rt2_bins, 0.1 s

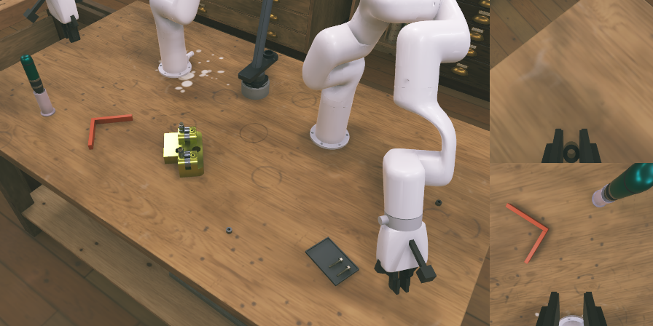R 400 -400 290, 0 0 -100, -21 -98 0, 23. L 469 706 68, 28 31 -91, 74 -67 0, 15. Camera 1063 694 947, -57 -39 -72, -57 82 1

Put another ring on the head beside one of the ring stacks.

0 128 128 128 128 128 128 188 131 119 131 128 128 120 233
